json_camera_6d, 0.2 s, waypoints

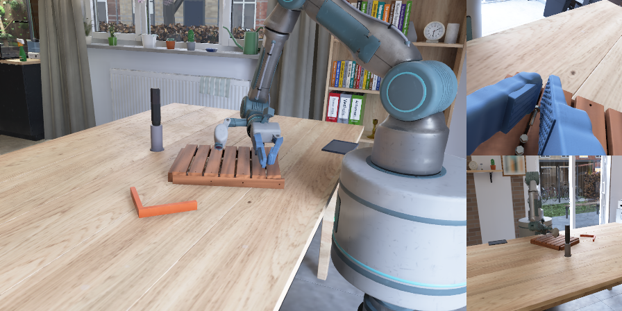R 87 13 1048, 9 65 -76, -99 0 -11, 5. Base. Camera 405, 3 -95 -32
{"arm": {"position": [0.087, 0.013, 1.048], "rotation": [0.074, -0.761, -0.645, -0.994, 0.000, -0.113], "gripper": 0.005}, "base": [0.000, 0.000, 0.000]}

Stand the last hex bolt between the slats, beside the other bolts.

{"arm": {"position": [0.087, 0.015, 1.048], "rotation": [0.073, -0.761, -0.644, -0.994, 0.000, -0.113], "gripper": 0.002}, "base": [0.000, 0.000, 0.000]}
